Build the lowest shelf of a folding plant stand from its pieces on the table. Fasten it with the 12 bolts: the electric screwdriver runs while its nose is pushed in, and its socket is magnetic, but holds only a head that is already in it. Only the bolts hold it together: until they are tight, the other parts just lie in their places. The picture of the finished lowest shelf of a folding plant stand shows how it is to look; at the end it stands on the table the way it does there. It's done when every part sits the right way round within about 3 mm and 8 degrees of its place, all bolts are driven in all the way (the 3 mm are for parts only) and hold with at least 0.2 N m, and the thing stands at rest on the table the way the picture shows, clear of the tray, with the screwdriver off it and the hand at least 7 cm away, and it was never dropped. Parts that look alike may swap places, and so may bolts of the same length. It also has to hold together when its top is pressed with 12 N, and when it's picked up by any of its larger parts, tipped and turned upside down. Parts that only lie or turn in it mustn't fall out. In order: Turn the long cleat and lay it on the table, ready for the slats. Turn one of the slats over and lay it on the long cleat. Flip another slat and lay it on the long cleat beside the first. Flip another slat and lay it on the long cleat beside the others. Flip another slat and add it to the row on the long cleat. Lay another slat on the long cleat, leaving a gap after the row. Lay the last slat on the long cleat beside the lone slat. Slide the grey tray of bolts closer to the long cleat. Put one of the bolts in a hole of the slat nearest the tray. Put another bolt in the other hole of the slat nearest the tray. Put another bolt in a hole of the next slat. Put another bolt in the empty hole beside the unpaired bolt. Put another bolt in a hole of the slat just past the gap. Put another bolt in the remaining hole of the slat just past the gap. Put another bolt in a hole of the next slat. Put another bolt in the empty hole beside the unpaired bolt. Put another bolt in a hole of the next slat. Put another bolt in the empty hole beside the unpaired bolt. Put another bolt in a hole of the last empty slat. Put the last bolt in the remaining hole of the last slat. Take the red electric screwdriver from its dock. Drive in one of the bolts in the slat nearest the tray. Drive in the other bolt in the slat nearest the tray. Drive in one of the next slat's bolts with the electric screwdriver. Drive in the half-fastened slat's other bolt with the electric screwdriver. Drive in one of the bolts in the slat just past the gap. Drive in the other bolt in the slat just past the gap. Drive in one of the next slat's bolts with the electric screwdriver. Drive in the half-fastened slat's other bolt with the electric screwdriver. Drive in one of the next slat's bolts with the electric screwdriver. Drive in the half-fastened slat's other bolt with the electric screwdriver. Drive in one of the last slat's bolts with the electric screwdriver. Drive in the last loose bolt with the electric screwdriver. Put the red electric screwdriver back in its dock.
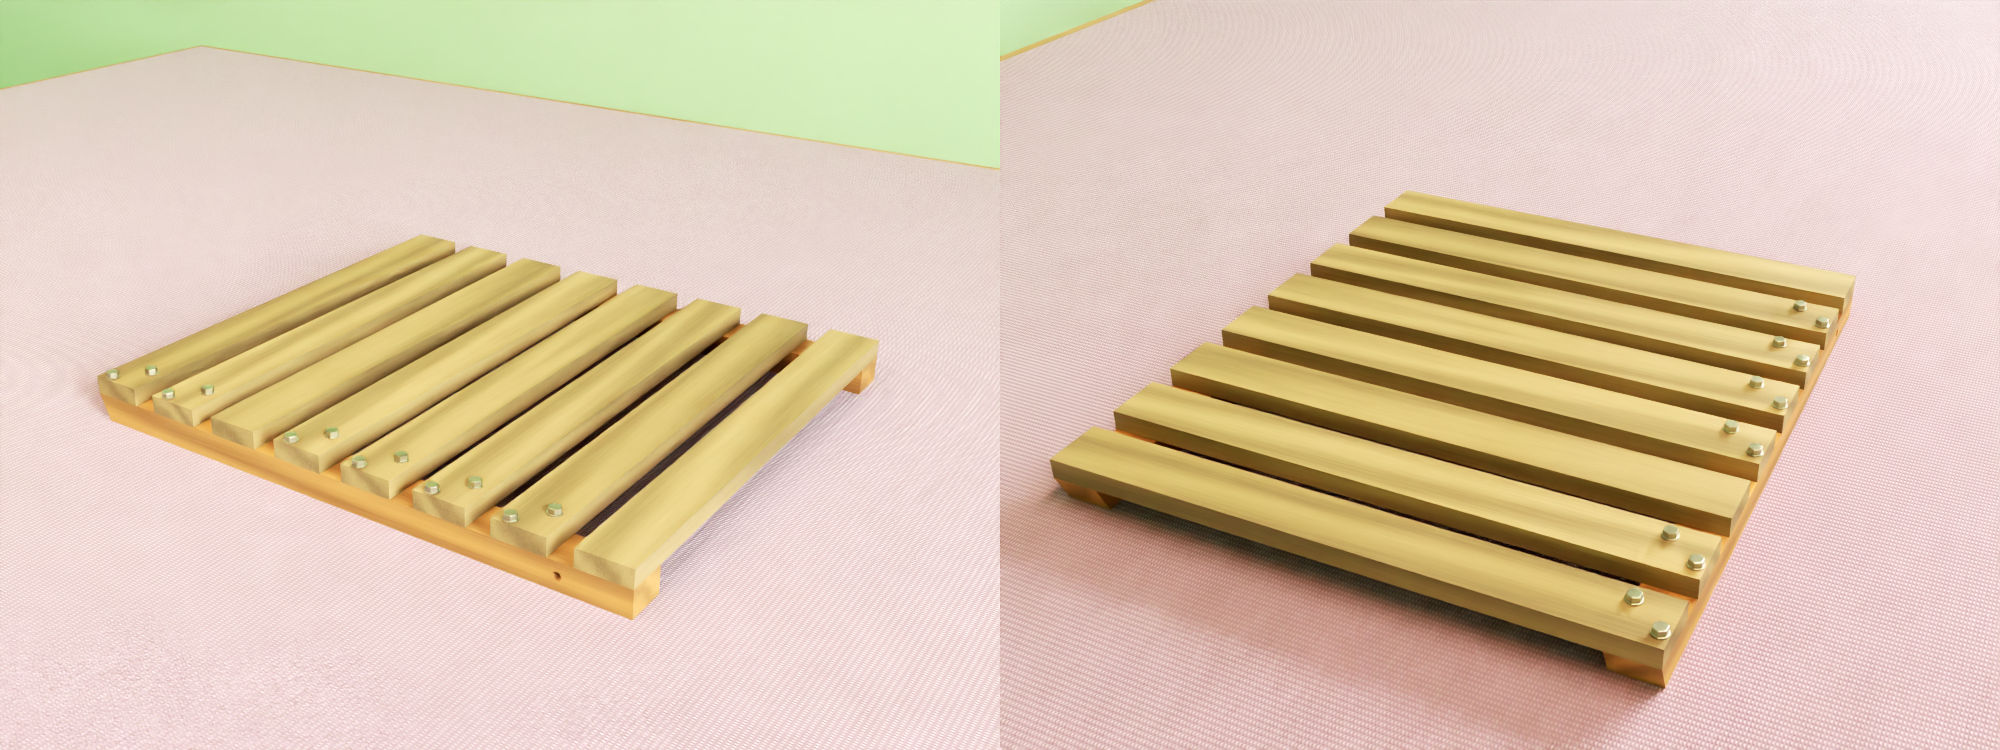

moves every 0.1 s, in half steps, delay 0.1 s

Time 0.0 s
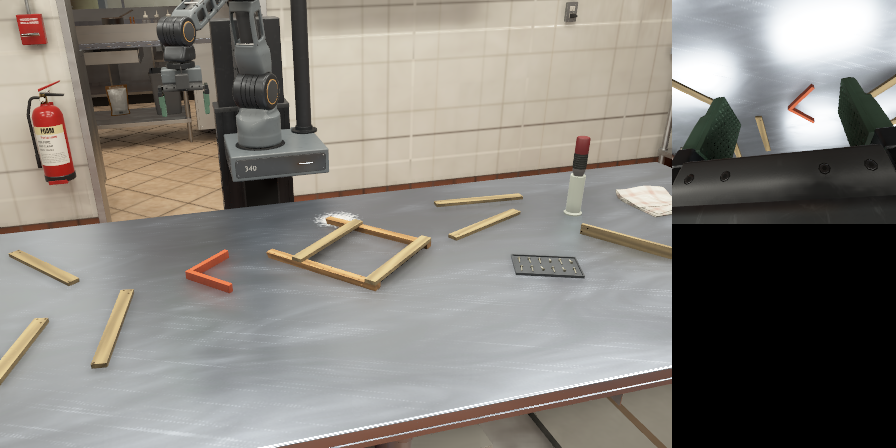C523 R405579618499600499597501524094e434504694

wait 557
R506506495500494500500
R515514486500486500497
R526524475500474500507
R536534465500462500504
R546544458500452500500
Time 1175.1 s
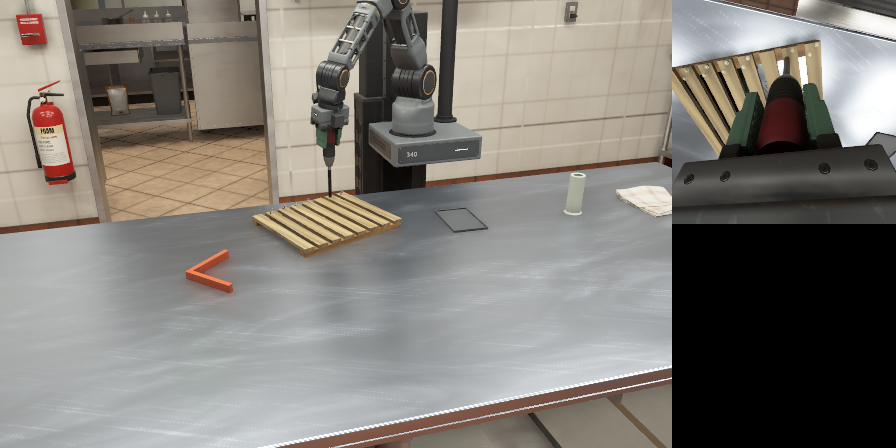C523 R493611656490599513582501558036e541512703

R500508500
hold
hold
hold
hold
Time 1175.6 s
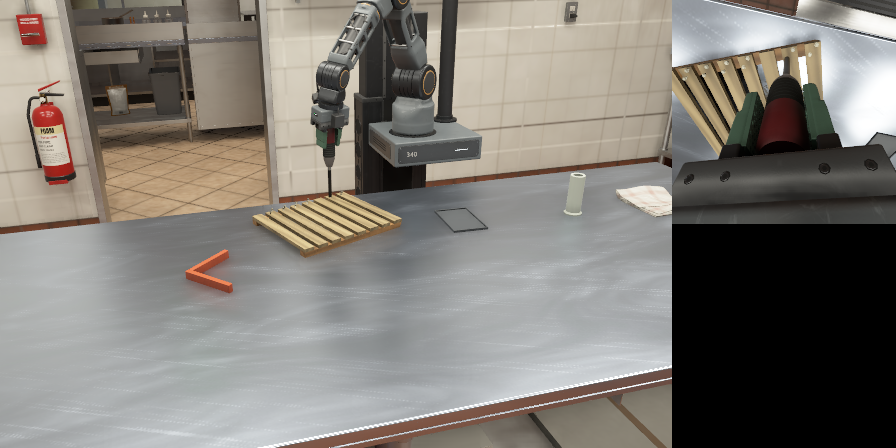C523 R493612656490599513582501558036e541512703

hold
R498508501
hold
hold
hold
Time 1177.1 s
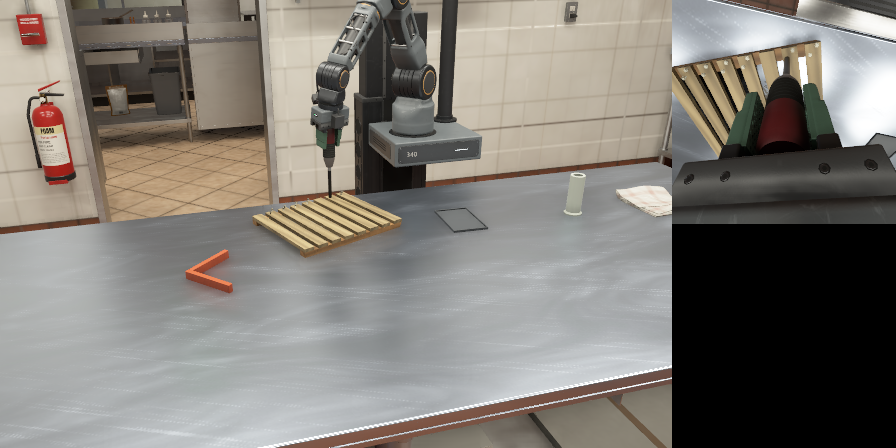C523 R493612656490599512581501558036e541512703

hold
hold
hold
R497506500500500500500
R495502496502500496500
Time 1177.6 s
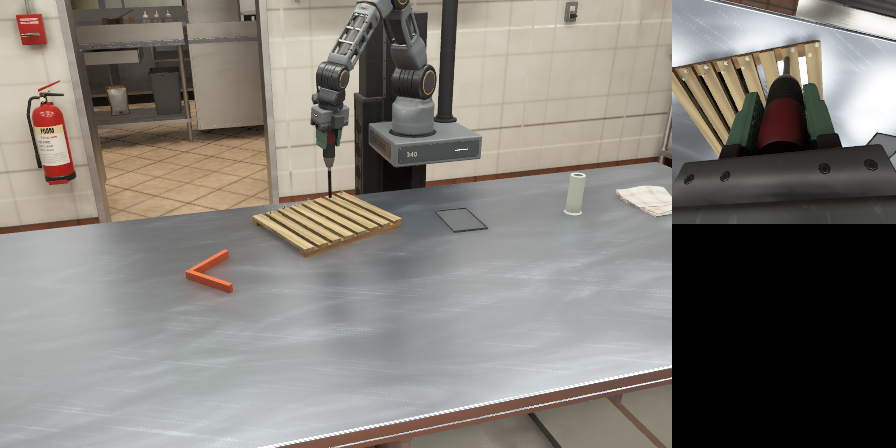C523 R493612656490599512582501558036e541512703

R490502493504500492500
R482504486510500487500
R475506481514500482500
R471508479514500479500
R471510482513500480500
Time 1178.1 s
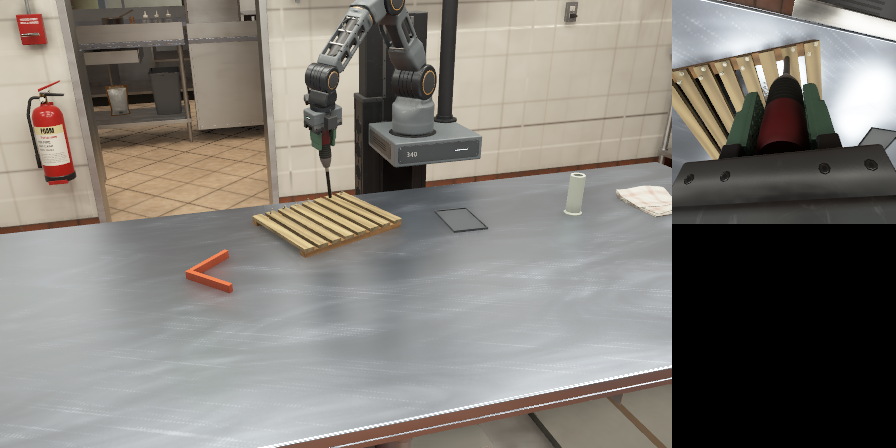C523 R489612653500598520581489558036e535517697

R474512482513500480500
R475512484514500482500
R476512485512500483500
R481512489511500484500
R486508491507500490500
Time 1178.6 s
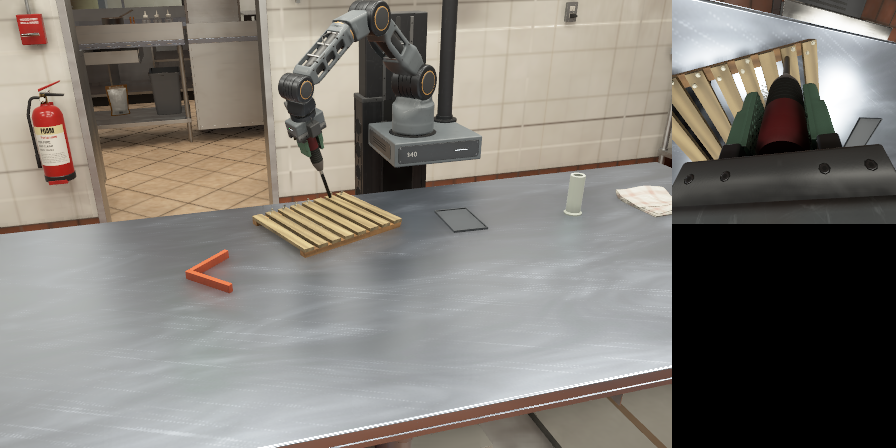C523 R482614648518593532577467555036e524530688

R491504494505500494500
R493500498503500498500
R498490501501500502500
R509476508496500508500
R524466522488500517500
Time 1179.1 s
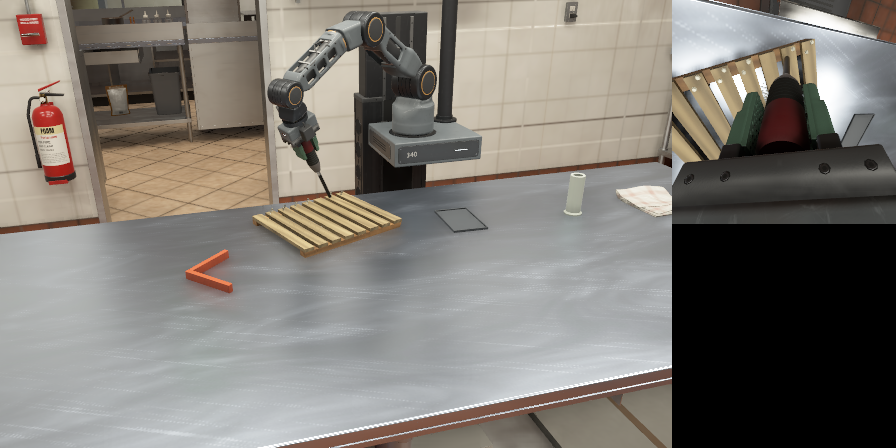C523 R480614646523590536575460553036e521535686

R542466538481500527500
R549474548477500533500
R549484548477500533500
R540492542481500527500
R529496531487500520500
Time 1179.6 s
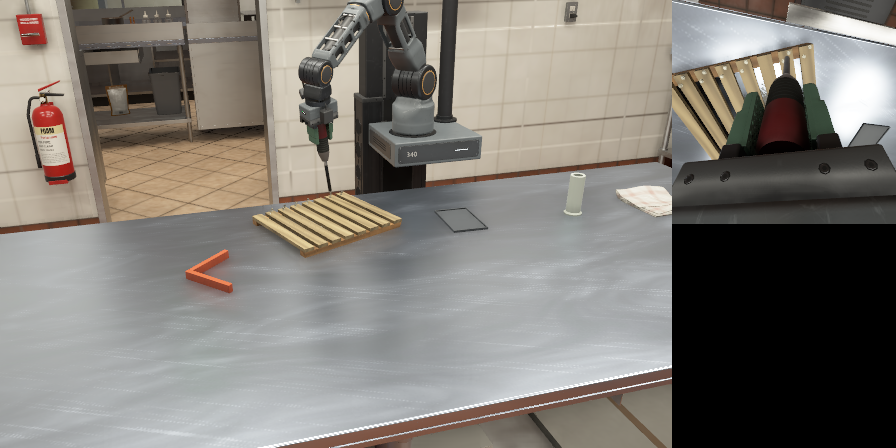C523 R490607656499598519581490557036e537514701

R517498519493500510500
hold
R501498502
hold
hold
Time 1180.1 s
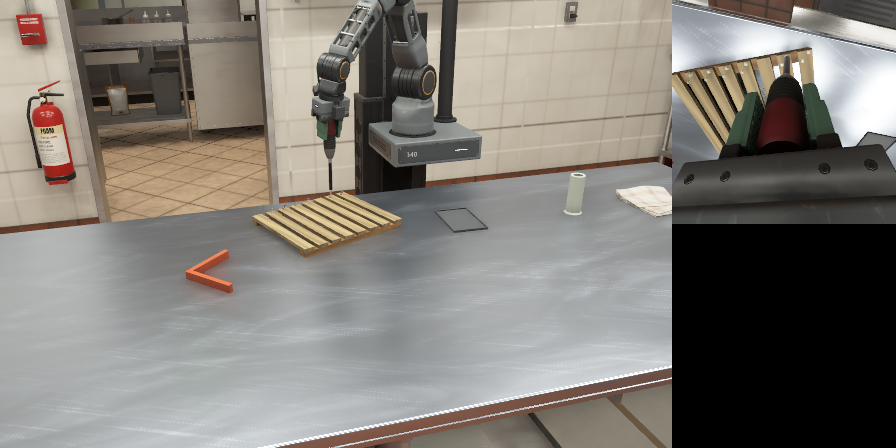C523 R494607661490599512582501558036e544510708

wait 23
R500500500
R500504497
R500508497
R499510498
R498510501
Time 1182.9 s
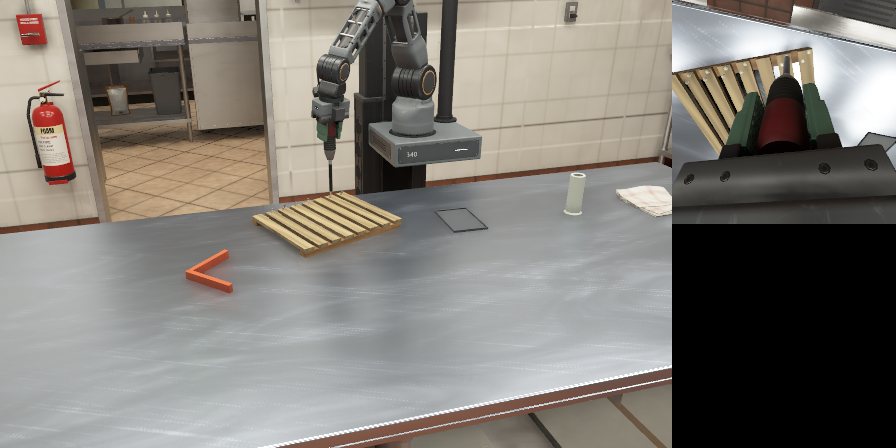C523 R494608660490599512582501558036e543510707

R500510500
R500510500
R500514500
R500514500
hold
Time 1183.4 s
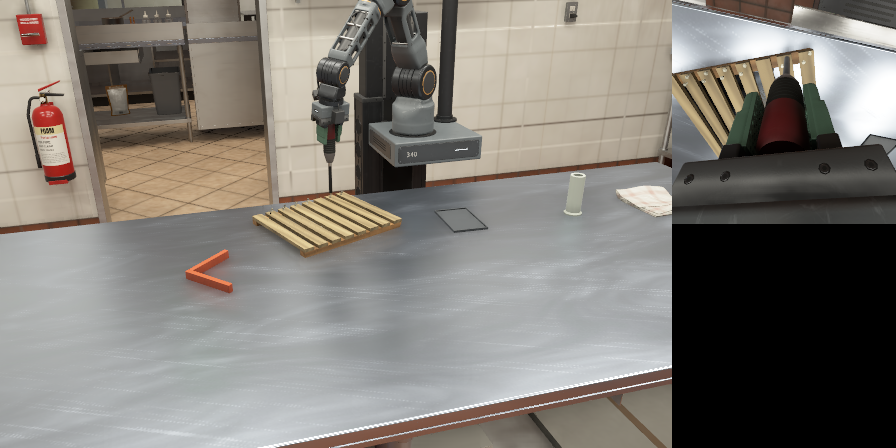C523 R493610660490599512582501558036e542511706

hold
hold
R500508500
hold
hold
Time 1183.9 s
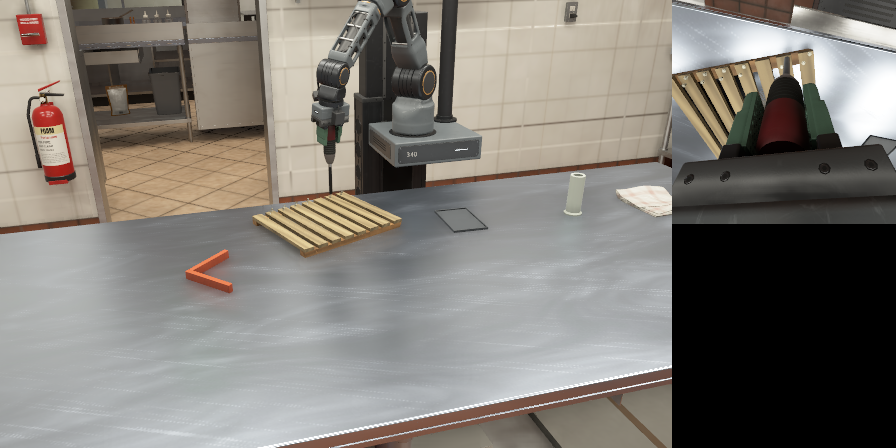C523 R494611660490599513582501558036e542511706

hold
hold
hold
hold
R501508502
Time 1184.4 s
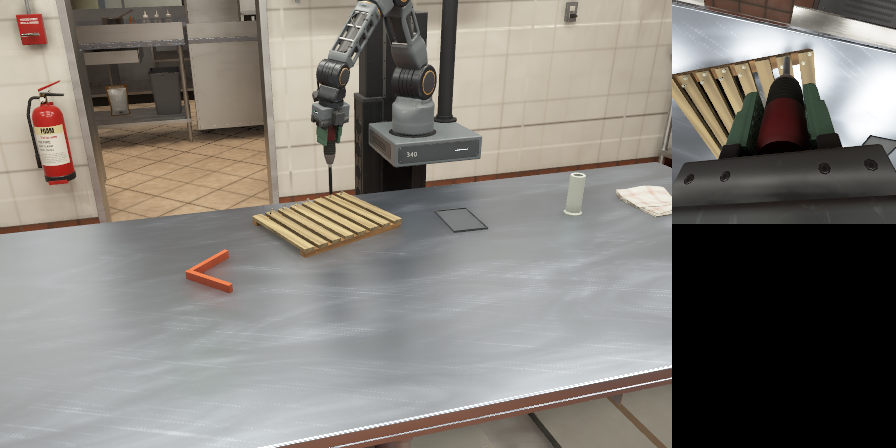C523 R494611660490599513582501558036e542511706

hold
hold
R500508500
hold
hold
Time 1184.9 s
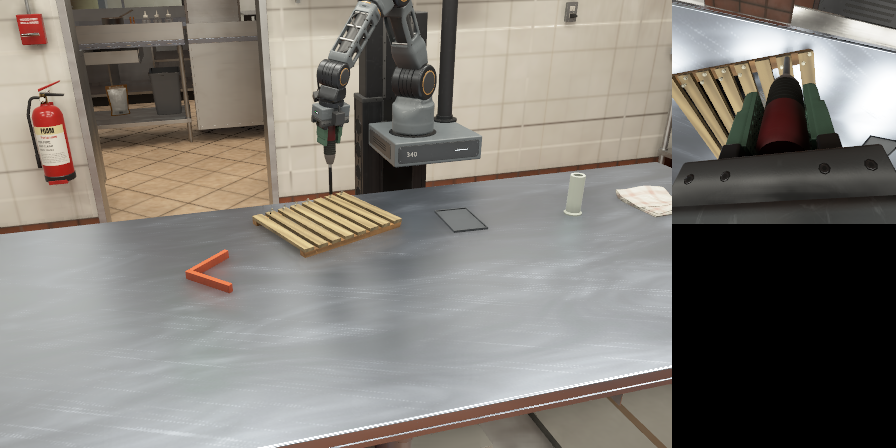C523 R494611660490599512582501558035e542511706

hold
R500508500
hold
hold
hold
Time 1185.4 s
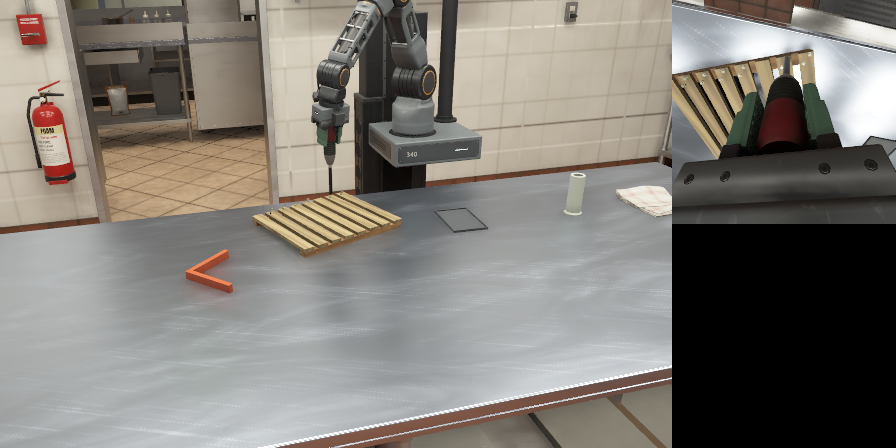C523 R494611660490599512582501558035e542511706

hold
hold
hold
R500508500
hold
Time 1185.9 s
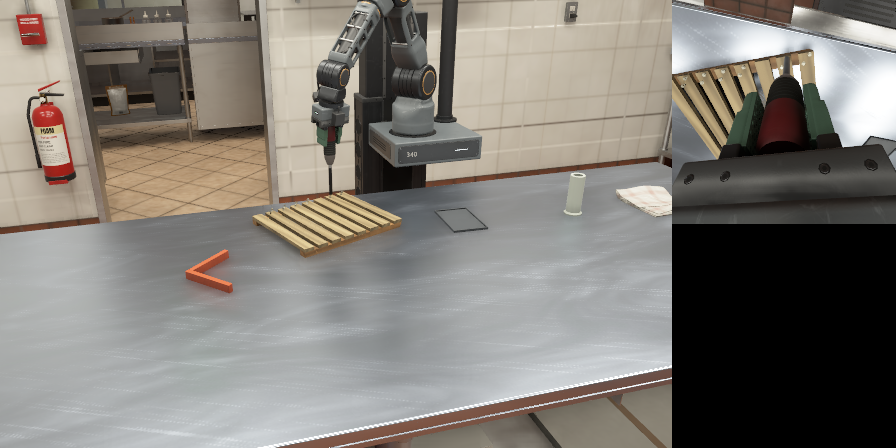C523 R494611660490599513582501558035e542511706

hold
hold
R501508502
hold
R500508500
